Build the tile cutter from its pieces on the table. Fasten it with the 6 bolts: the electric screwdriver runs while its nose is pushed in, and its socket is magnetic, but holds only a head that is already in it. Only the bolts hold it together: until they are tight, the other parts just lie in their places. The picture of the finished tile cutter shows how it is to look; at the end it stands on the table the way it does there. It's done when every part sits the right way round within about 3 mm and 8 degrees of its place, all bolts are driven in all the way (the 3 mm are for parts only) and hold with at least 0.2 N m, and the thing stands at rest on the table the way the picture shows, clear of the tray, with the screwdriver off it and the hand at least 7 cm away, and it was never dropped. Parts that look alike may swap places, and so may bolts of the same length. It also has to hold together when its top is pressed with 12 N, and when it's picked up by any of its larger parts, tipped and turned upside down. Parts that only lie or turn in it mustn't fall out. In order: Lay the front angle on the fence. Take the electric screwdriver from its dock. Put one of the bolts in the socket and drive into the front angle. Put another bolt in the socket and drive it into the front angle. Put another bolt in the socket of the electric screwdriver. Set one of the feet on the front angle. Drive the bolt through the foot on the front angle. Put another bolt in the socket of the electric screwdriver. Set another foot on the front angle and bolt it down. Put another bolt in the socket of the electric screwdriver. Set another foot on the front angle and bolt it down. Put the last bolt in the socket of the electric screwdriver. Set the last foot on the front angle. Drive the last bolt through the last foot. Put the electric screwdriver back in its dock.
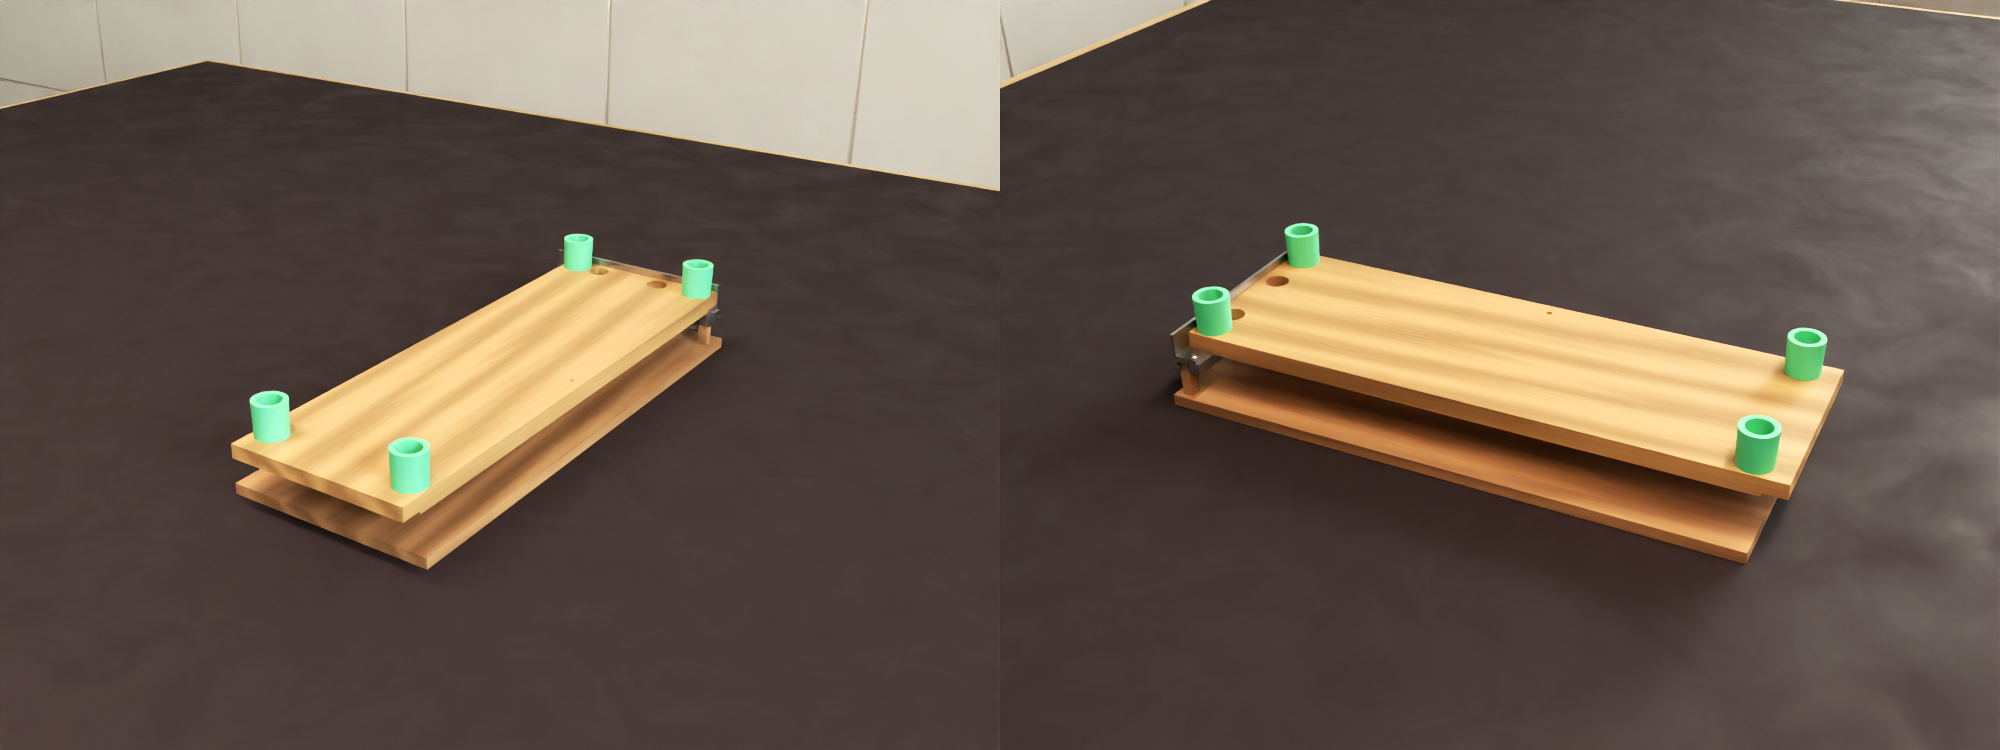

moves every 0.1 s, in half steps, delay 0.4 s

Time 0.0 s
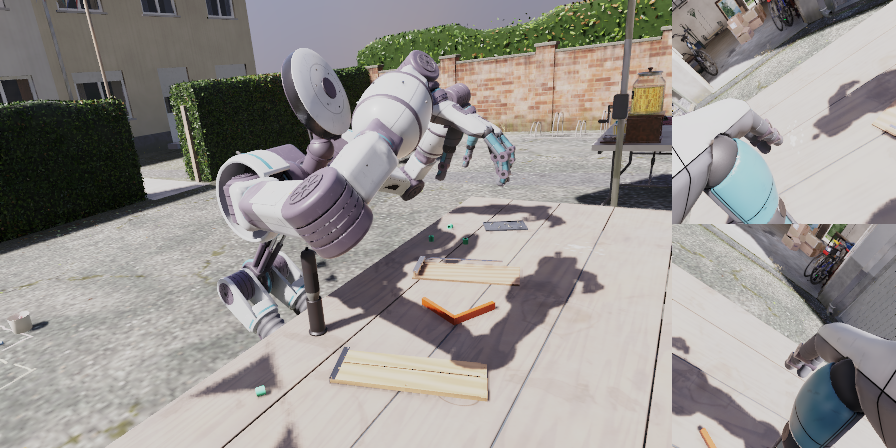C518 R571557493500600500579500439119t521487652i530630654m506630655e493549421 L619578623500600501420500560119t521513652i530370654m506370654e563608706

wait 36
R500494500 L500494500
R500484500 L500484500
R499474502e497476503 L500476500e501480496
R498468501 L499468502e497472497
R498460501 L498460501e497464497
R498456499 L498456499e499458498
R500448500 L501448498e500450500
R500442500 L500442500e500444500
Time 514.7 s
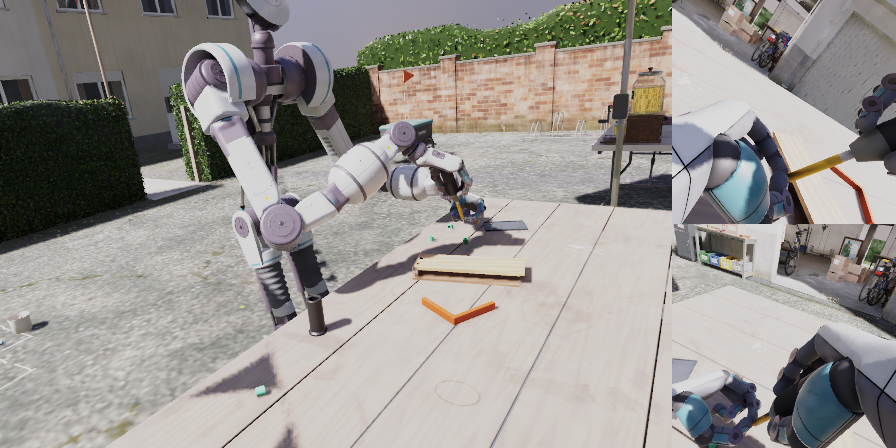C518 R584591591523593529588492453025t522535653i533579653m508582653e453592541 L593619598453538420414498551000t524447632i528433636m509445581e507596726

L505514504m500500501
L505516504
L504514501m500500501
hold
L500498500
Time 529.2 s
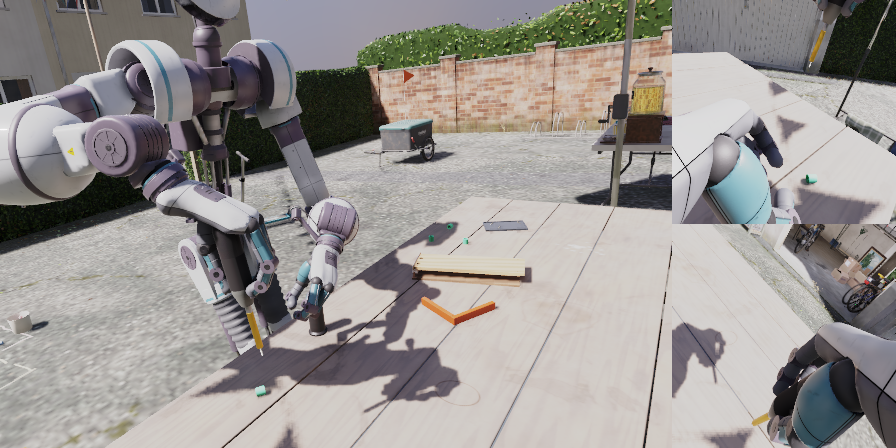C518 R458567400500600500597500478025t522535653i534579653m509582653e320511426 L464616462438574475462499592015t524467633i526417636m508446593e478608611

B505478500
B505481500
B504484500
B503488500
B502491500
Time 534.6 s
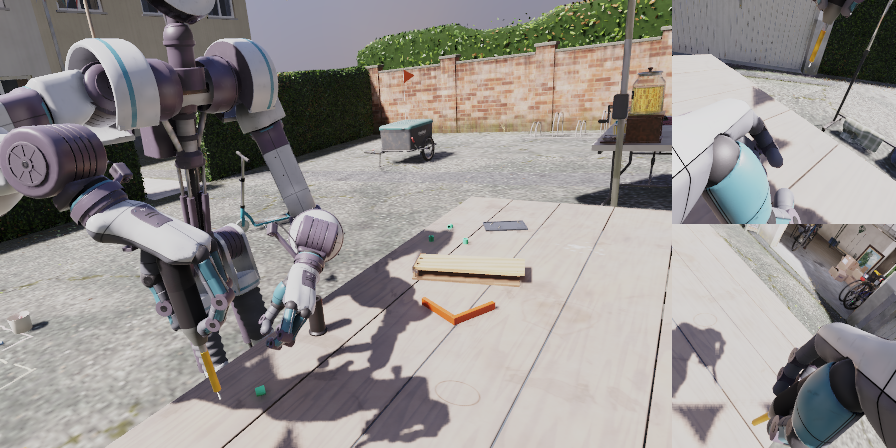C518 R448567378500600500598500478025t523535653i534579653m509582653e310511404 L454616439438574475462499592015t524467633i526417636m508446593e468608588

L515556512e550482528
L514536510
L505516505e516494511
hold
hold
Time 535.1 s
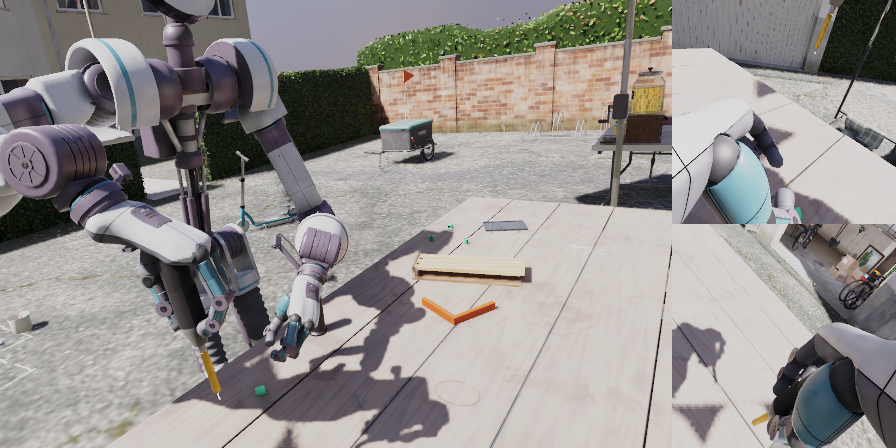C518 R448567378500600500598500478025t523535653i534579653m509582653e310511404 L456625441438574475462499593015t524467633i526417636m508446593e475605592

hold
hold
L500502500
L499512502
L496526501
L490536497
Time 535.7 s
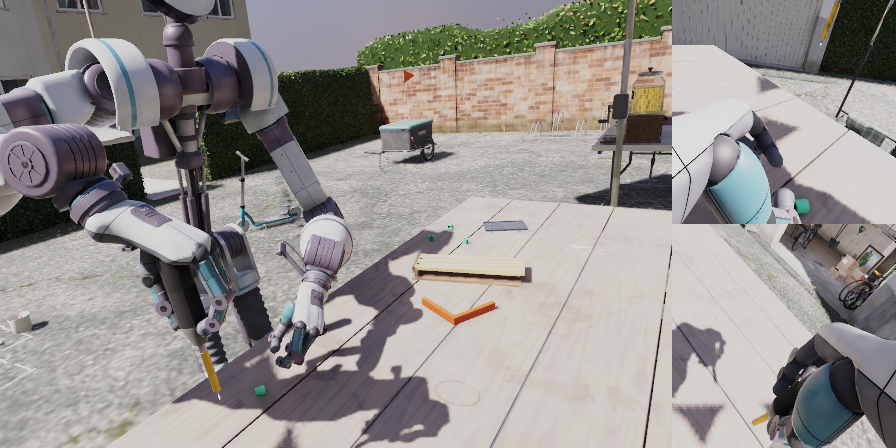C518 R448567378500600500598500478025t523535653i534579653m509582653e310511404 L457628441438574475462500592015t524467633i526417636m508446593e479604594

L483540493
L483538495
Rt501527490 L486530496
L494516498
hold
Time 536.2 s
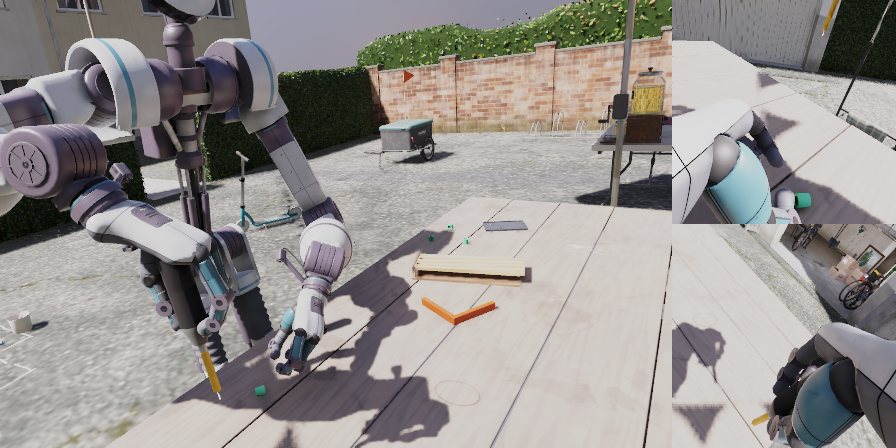C518 R448567378500600500598500478025t523535653i534579653m509582653e310511404 L456633441437574475462499593015t524467633i526417636m508446593e478604594

Rt501527491
hold
hold
hold
hold
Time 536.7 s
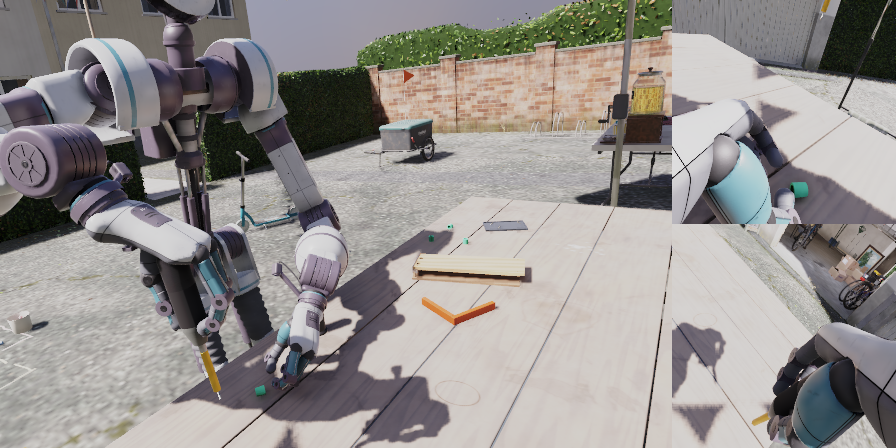C518 R448567378500600500598500478025t523536652i534579653m509582653e310511404 L453639440438574475462499592015t524467633i526417636m508446593e475605594

hold
hold
hold
hold
hold
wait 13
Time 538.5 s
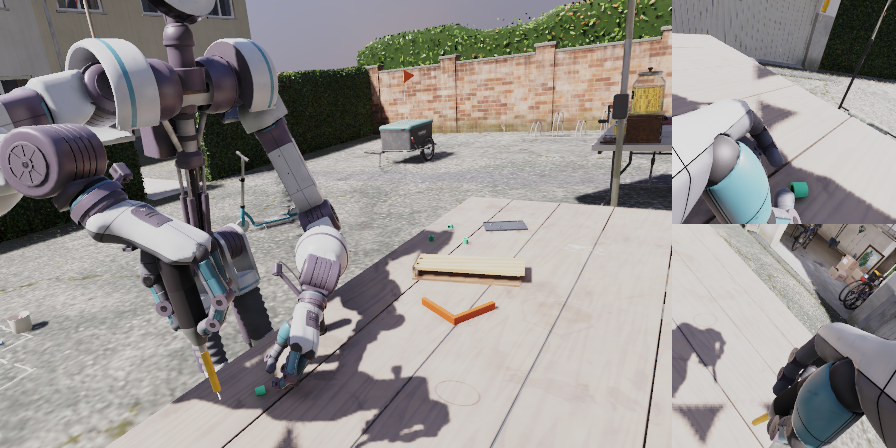C518 R448567378500600500598500478025t523535653i534579653m509582653e310511404 L453639440438574475462499592015t524467633i526417636m508446593e475605594

hold
hold
hold
hold
hold
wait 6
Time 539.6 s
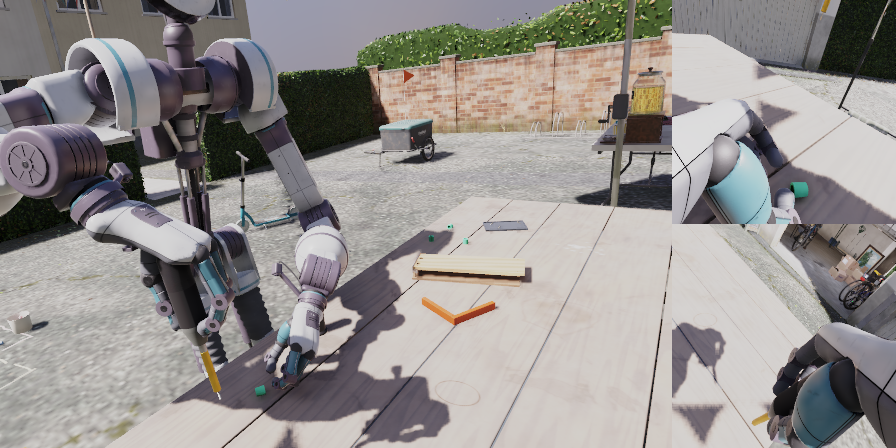C518 R448567378500600500598500478025t523535653i534579653m509582653e310511404 L453639440438574475462499592015t524467633i526417636m508446593e475605594

hold
hold
hold
hold
hold
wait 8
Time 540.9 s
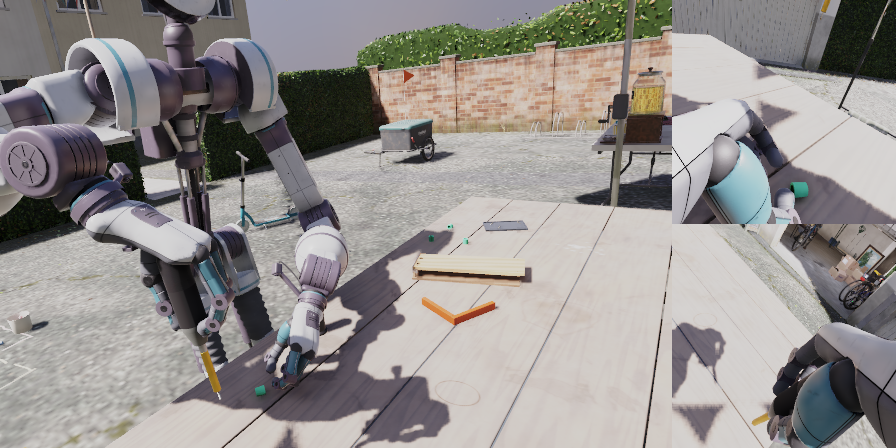C518 R448567378500600500598500478025t523535653i534579653m509582653e310511404 L453639440438574475462499592015t524467633i526417636m508446593e475605594

hold
hold
Rt500527491
hold
hold
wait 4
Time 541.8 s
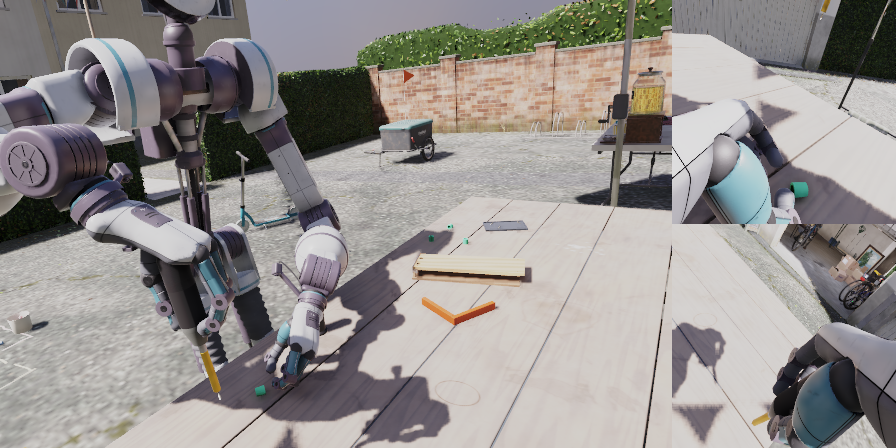C518 R448567378500600500598500478025t522535653i534579653m509582653e310511404 L453639440438574475462499592015t524467633i526417636m508446593e475605594

hold
Rt501527491
hold
hold
hold
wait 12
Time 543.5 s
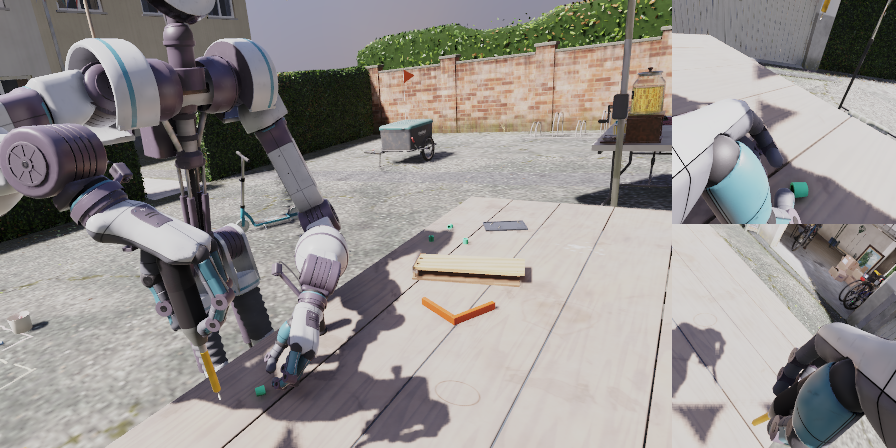C518 R448567378500600500598500478025t522535653i534579653m509582653e310511404 L453639440438574475462499592015t524467633i526417636m508446593e475605594

Le537486502
Le579468501
Le596456497
L502500501e593452492
Le589450487
Le583448483
Le578446480
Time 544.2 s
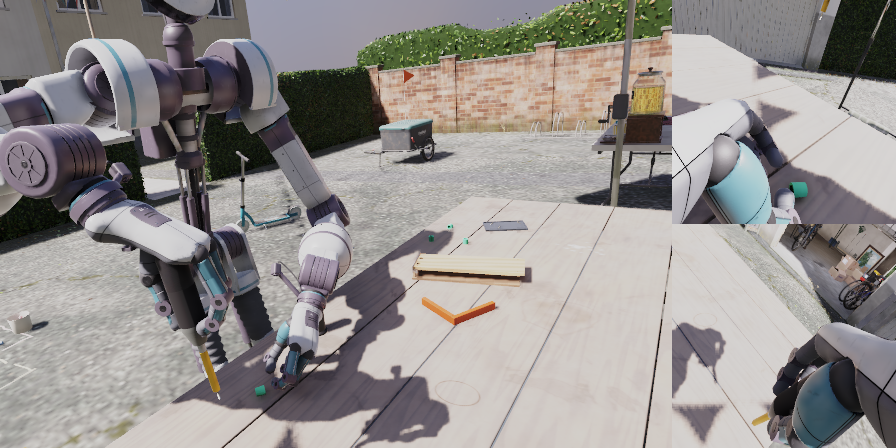C518 R448567378500600500597500478025t522535653i534579653m509582653e310511404 L453639440438574475462500592015t524467633i526417636m508446593e483602594

Le573446476
Le568446473
Le562446471
Le556446470
Le550448468
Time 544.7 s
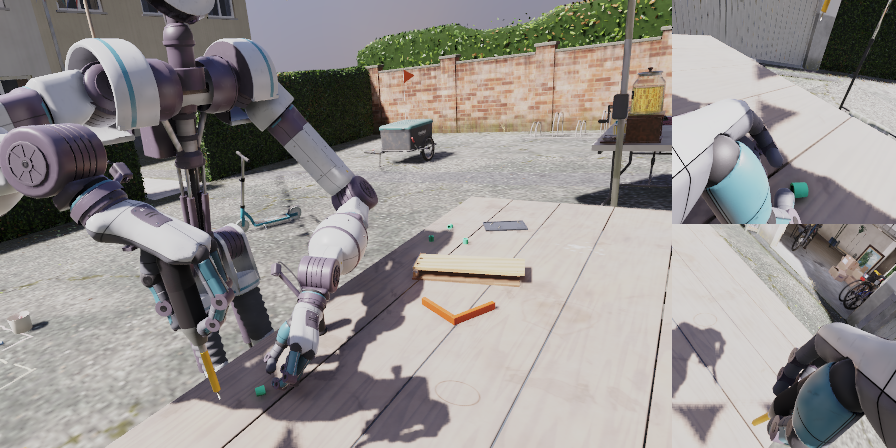C518 R448567378500600500598500478025t522535653i534579653m509582653e310511404 L453639440438574474462500592015t524467633i526417636m508446593e506589590

Le546450467
Le542450466
Le539450465
Le532452465
Le530454465
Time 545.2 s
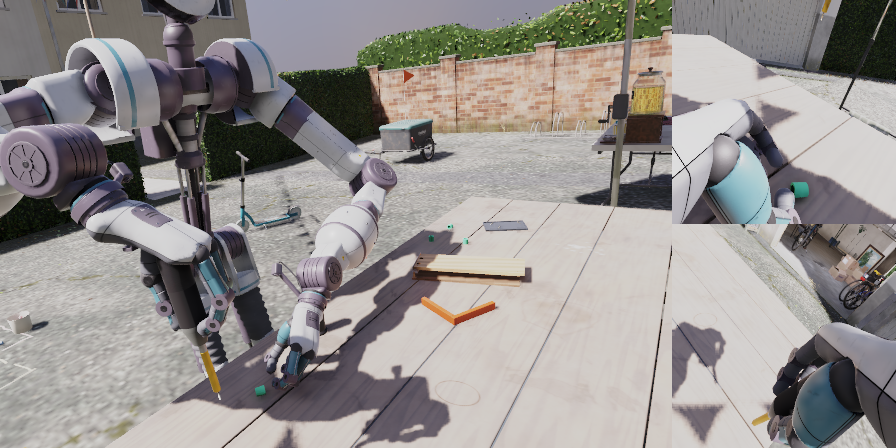C518 R448567378500600500598500478025t522535653i534579653m509582653e310511404 L453640440438574474461500592015t524467633i526417636m508446593e523573581

Le528456464
Le524458465
Le522456466
Le520456464
Le518458464
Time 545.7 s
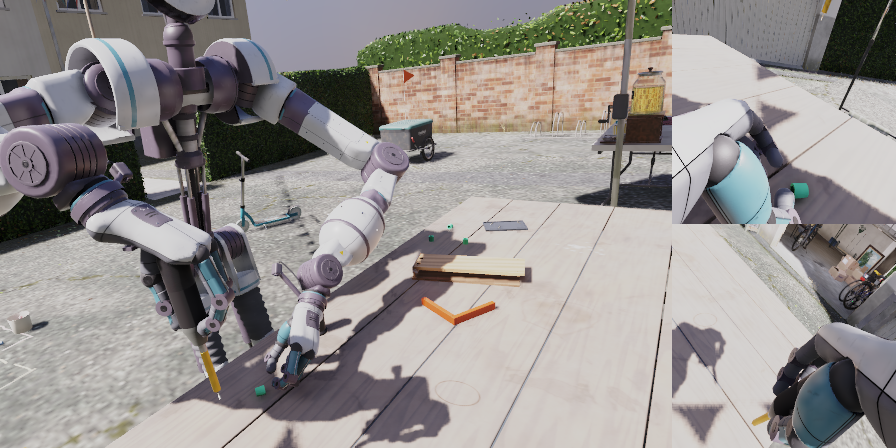C518 R448567378500600500598500478025t522535653i534579653m509582653e310511404 L453639440438574474462500592015t524467633i526417636m508446593e530563574

Le516460465
Le514458464
Le512458462
Le510462463
hold
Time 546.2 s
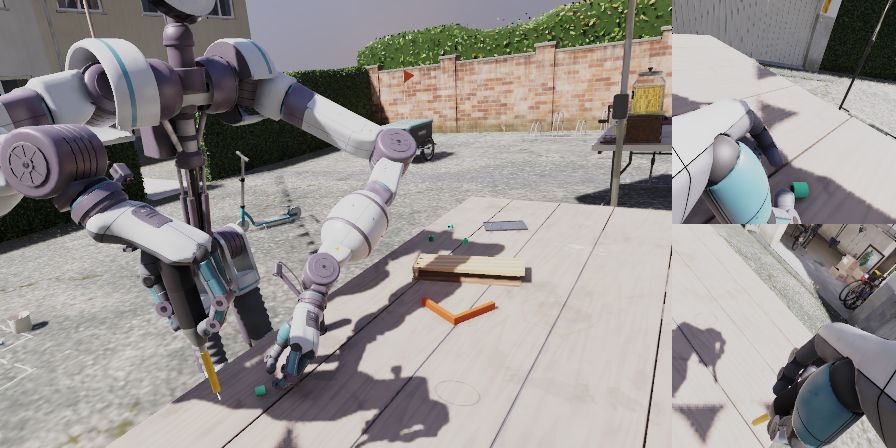C518 R448567378500600500598500478025t522535653i534579653m509582653e310511404 L453640440438574474462500592015t524467633i526417636m508446593e535553565

hold
hold
hold
hold
hold
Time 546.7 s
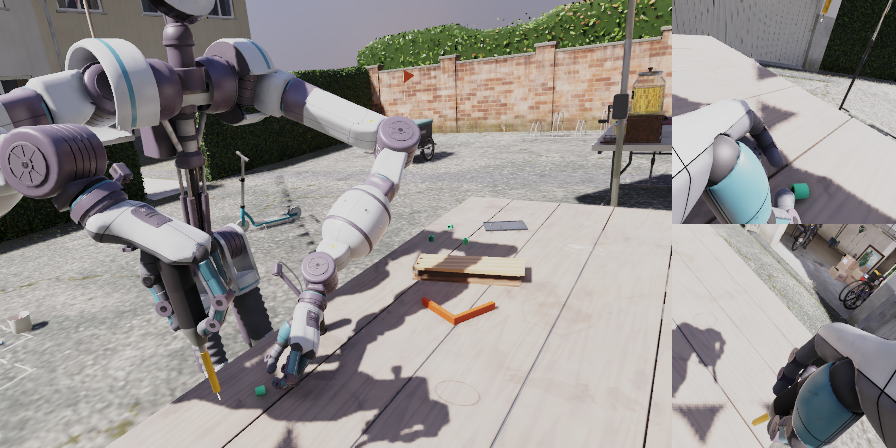C518 R448567378500600500598500478025t522535653i534579653m509582653e310511404 L453639440438574474462500592015t524467633i526417636m508446593e538544558

L494506498
L487516494e491512489
L481524493
L479524492
L479522492
L483518493
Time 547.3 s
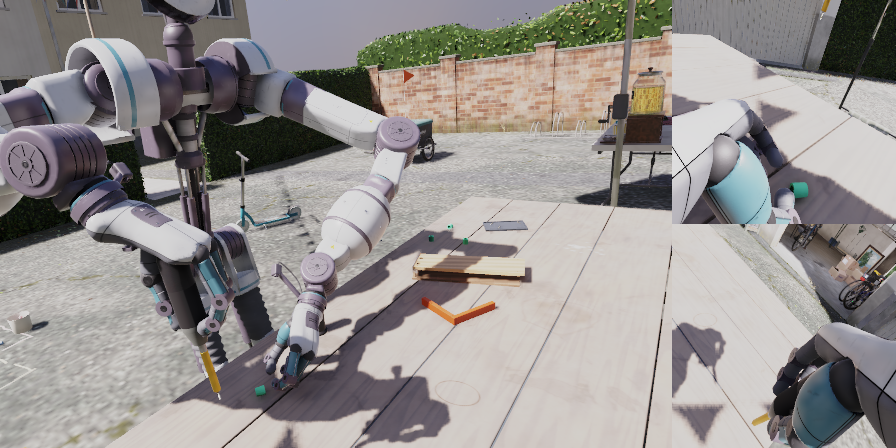C518 R448567378500600500598500478025t522535653i534579653m509582653e310511404 L452640440438574474462500592015t524467633i526417636m508446593e538545557

L491512495
hold
Rt502527491
Lt500499501i500502500
L500502500500502500500t500496501i501505500
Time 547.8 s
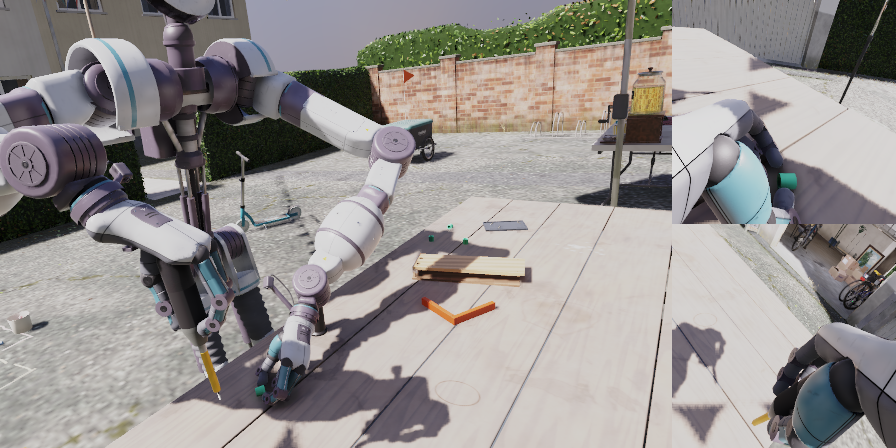C518 R448567378500600500597500478025t522535653i534579653m509582653e310511404 L448646438438574475462500592015t524467633i526417636m508446593e533550554

Lt500494501i501507500
Lt500491500
Lt499492500i500505500
Lt499503499i500501499
L500500500t499503499i500503499m500500497
Lt499502498m501501496
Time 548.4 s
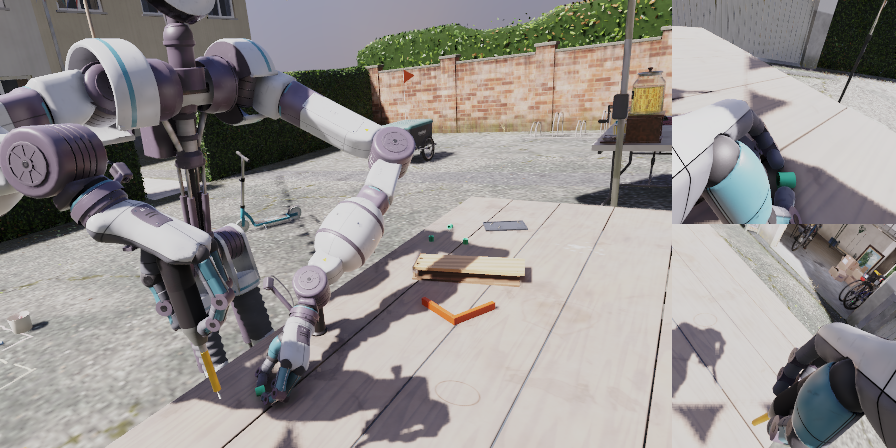C518 R448567378500600500598500478025t523535653i534579653m509582653e310511404 L447646438437574475463499593011t525465634i526421636m508446593e533550554

Li501503499
Lt500498499i501503499m500500496
Lt500497500m500500496
Rt501527491 Lm500500496
Li500503500m500500496
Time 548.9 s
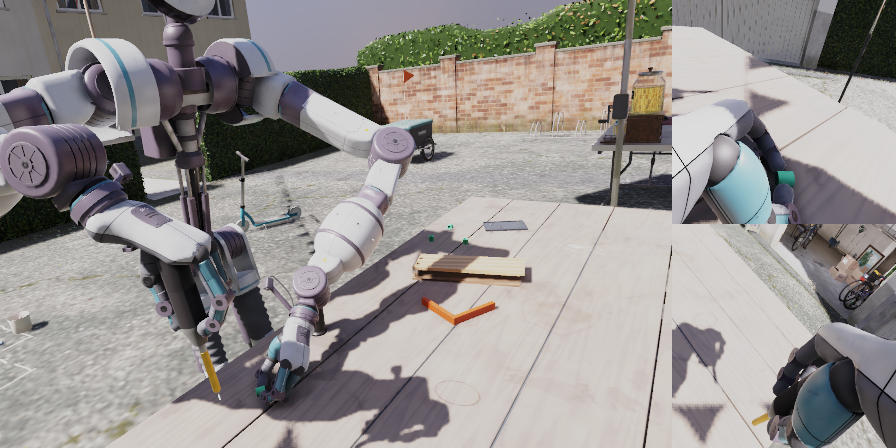C518 R448567378500600500597500478025t523535653i534579653m509582653e310511404 L447646438437574475463499593006t525463633i527426635m508446591e533551554

Lt500497500m500500496
Lm500499497
Lt500496499i500504499m500499498
hold
Lm500499499
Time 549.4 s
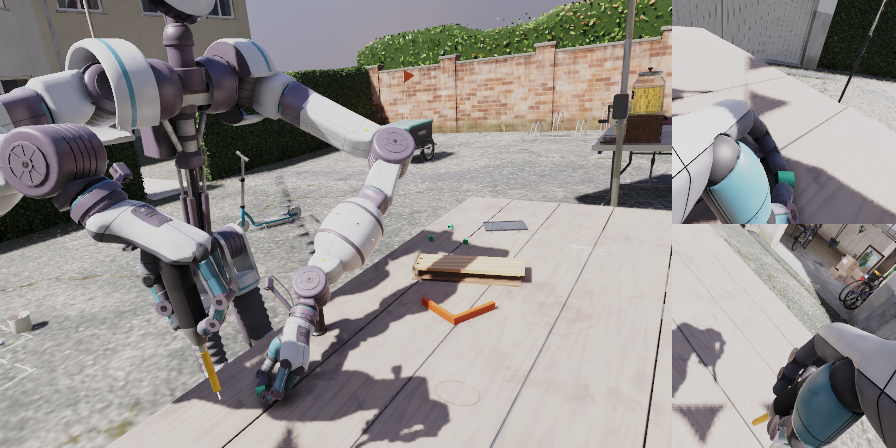C518 R448567378500600500598500478025t523535653i534579653m509582653e310511404 L447646438437574475463500593004t524461633i527427635m509446585e533551554

hold
hold
hold
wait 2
Lt501496499
hold
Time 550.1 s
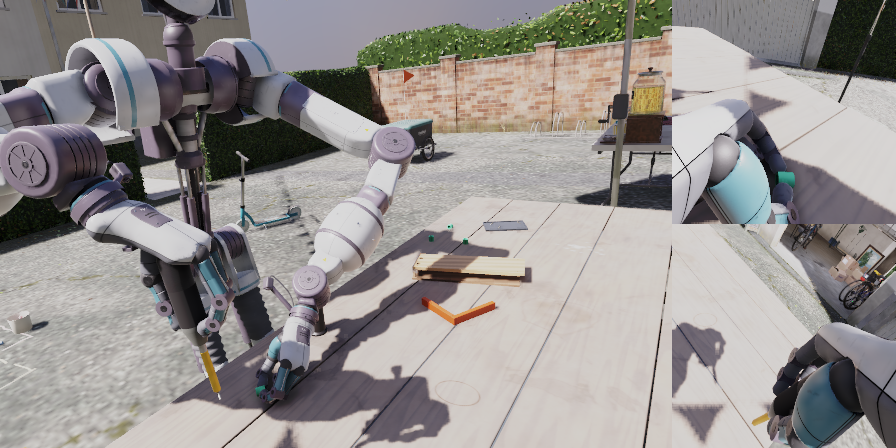C518 R448567378500600500598500478025t523535653i534579653m509582653e310511404 L447646438437574475463500593004t524461633i527428635m509445581e533551554

hold
hold
hold
hold
hold
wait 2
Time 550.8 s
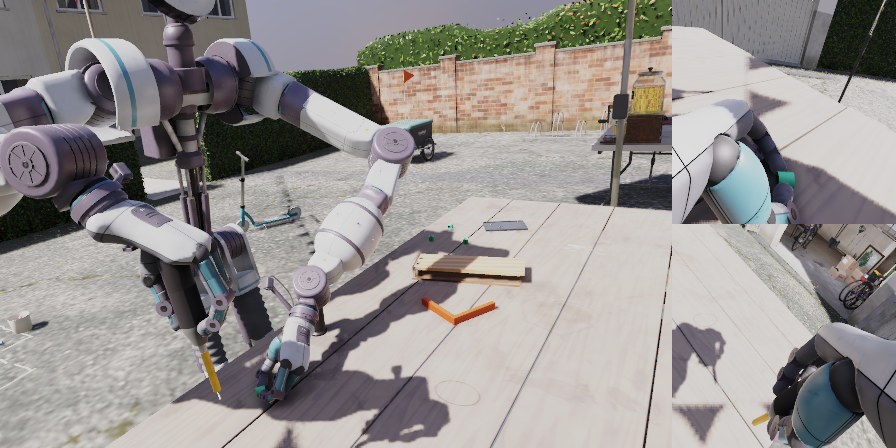C518 R448567378500600500598500478025t523535653i534579653m509582653e310511404 L447646438437574475463500593004t525461633i527428636m509445581e533551554

hold
hold
hold
hold
hold
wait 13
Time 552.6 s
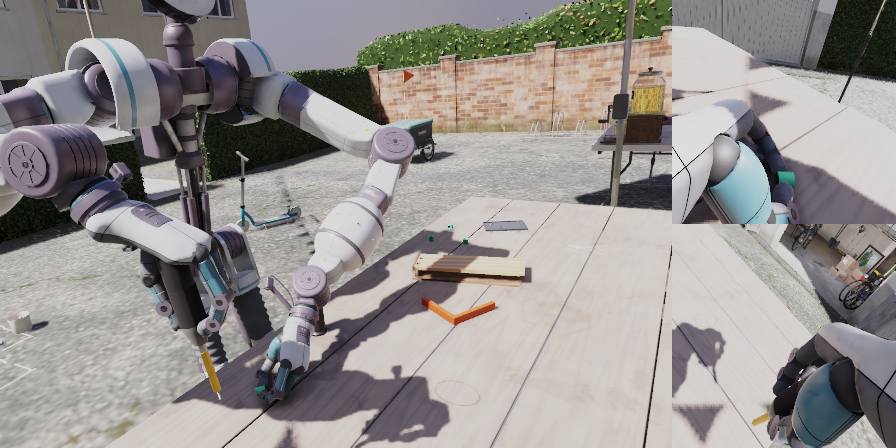C518 R448567378500600500598500478025t523535653i534579653m509582653e310511404 L447646438437574475463500593004t525461633i527428636m509445581e533551554

hold
L500494500
L500480500
L500464500e515470492
L500448500
L499436502e524444488
L500426500
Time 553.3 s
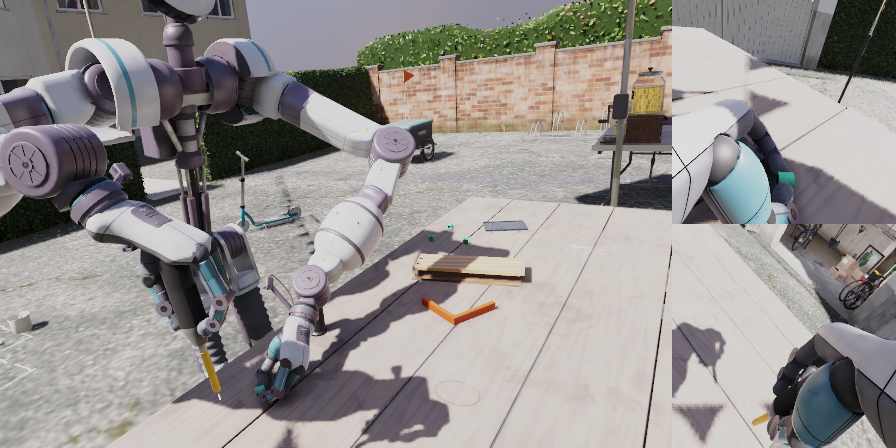C518 R448567378500600500598500478025t523535653i534579653m509582653e310511404 L447644438437574475463500593004t525461633i527428636m509445581e534549554

L501424498500500500500e523432485
L500428500
L500438500
L498456499
L498472499e506472491
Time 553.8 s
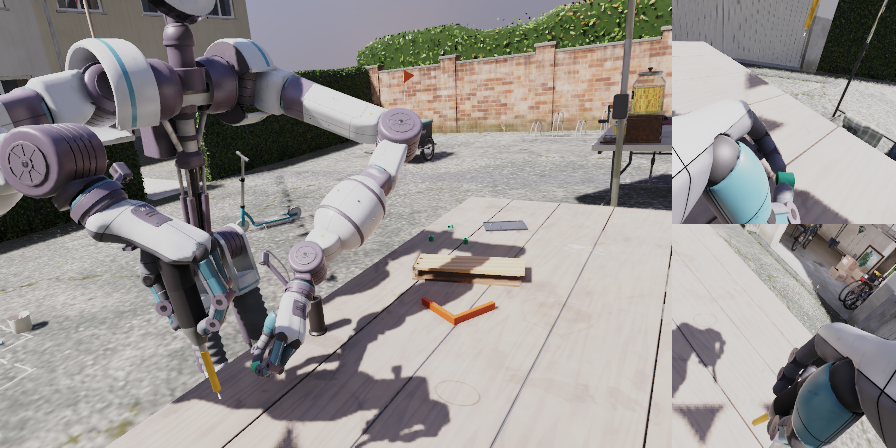C518 R448567378500600500598500478025t523535653i534579653m509582653e310511404 L447627438438574474462500593004t525461633i527428636m509445581e540535551

hold
L500496500
hold
hold
hold
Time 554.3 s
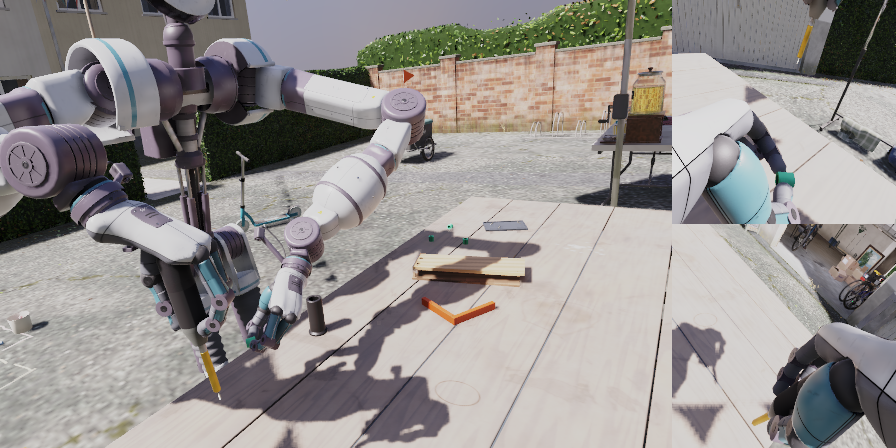C518 R448567378500600500598500478025t523535653i534579653m509582653e310511404 L447617438438574475462500593004t525461633i527428636m509445581e542526549

hold
L501500498
L501498496501500498500
L502496492
L504494486501500496500e497490487
L507494483504500495500e498488483
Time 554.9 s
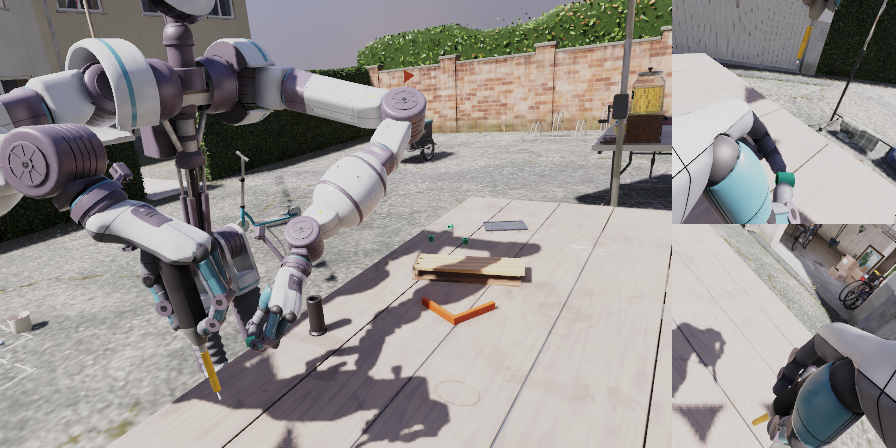C518 R448567378500600500598500478025t523535653i534579653m509582653e310511404 L447617438438574475462500593004t525461633i527428636m509445581e542526549

L508492479504500493500e498482479
L511490476503502490500e496478476
L514486471503502488500e495474474
L519486470506500487500e495474474
L521486468506500485500e495476474
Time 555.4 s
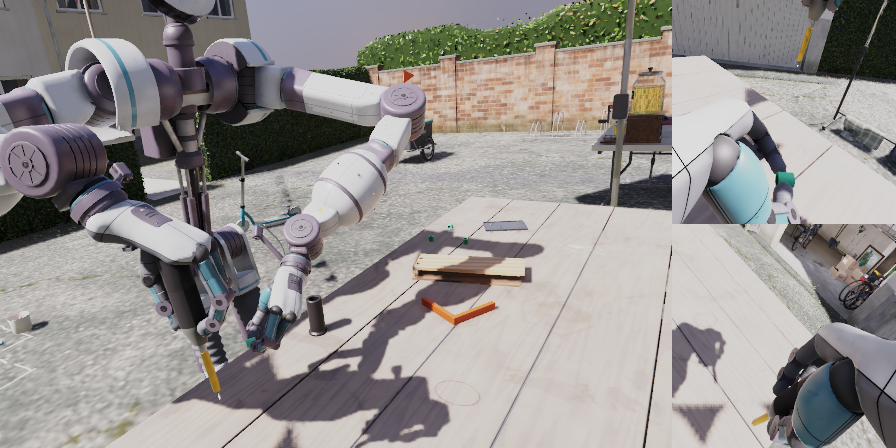C518 R448567378500600500597500478025t523535653i534579653m509582653e310511404 L449616434440576476462499593004t525461633i527428636m509445581e542523546

L528484466507502483500e494476476
L532484467507502481500e495480480
L536484468508502479500e496486484
L539484469508502477500e497496489
L545482471509502475500e497506495
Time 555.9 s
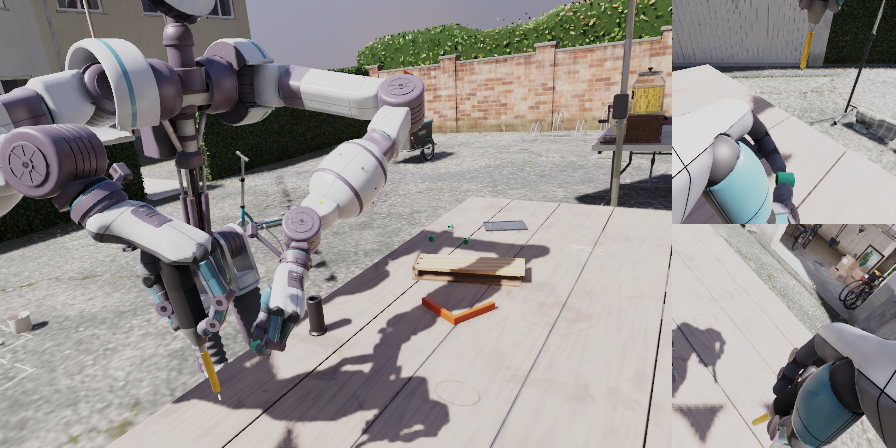C518 R448567378500600500598500478025t523535653i534579653m509582653e310511404 L454612426449584480463500593004t525461633i527428636m509445581e541517540

L551484474509502474500e496518501
Ri498491498 L558486477510502472500e494530507
L565488481510504470500e493542511
L575490485512504464500e492556514
L583492492513504460500e487568517
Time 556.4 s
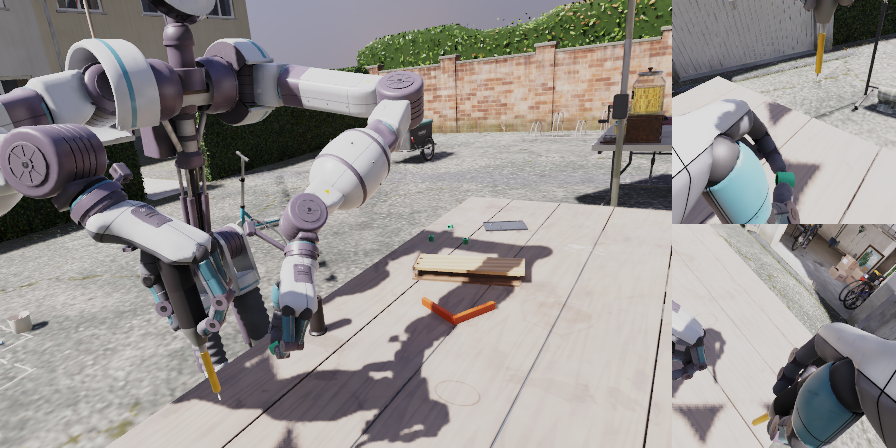C518 R448567378500600500597500478025t523535653i534579653m509582653e310511404 L465609418467594488465500594004t525461633i527428636m509445581e540515536

L594494499514504458500e484578521
L597496508514504456500e481582526
L595502518512504458500e478584529
L593504523511504459500e476580535
L591508531511502461500e474578536
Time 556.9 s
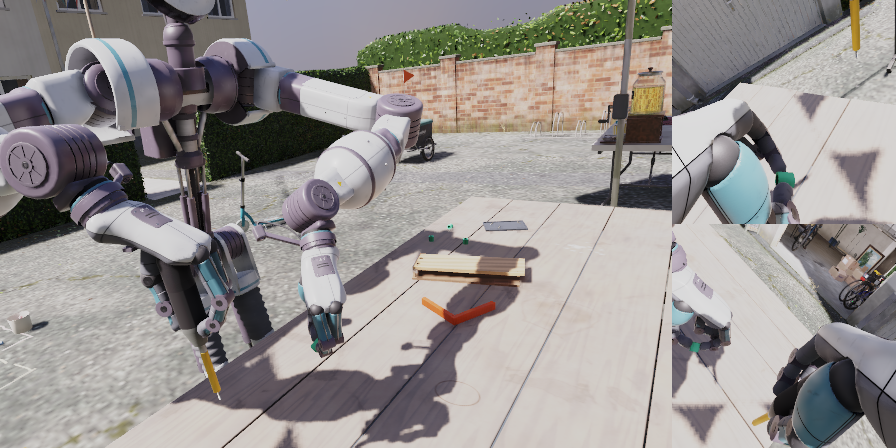C518 R448567378500600500598500478025t523535653i533579654m509582653e310511404 L486606415497600500469499595004t525461633i527428636m509445581e537527539

L586510536510500463500e472576540
L582512541507498467500e471572544
L579514544506498469500e471568546
L576516550508496469500e470564548
L571516552507496473500e470560548
